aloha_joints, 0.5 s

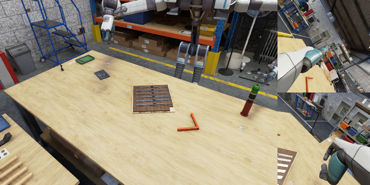R joints 72 68 -41 110 68 -75 25, 690 -391 408, 0 0 -100, 98 18 0, 5, tips 24 40 133, 27 76 135, 8 54 93. L joints 61 98 -91 111 -121 -48 -75, 510 457 316, 36 -93 6, -93 -36 2, 0, tips 83 -117 98, 33 -101 129, 7 -105 138. Torso joints 526. Base. Camera 1591 313 844, -70 -39 -60, -47 88 -3
[1.059, 1.703, -1.583, 1.941, -2.113, -0.831, -1.303, 0.00, 0.083, -0.117, 0.098, 0.033, -0.101, 0.129, 0.007, -0.105, 0.138, 1.251, 1.186, -0.723, 1.917, 1.191, -1.316, 0.428, 0.04, 0.024, 0.040, 0.133, 0.027, 0.076, 0.135, 0.008, 0.054, 0.093, 0.526, 0.000, 0.000, 0.000]

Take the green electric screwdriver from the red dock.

[0.998, 1.613, -1.617, 1.849, -2.129, -0.883, -1.397, 0.00, 0.083, -0.117, 0.098, 0.033, -0.100, 0.129, 0.007, -0.105, 0.138, 1.251, 1.187, -0.723, 1.917, 1.191, -1.316, 0.428, 0.04, 0.024, 0.040, 0.133, 0.027, 0.076, 0.135, 0.008, 0.054, 0.093, 0.526, 0.000, 0.000, 0.000]
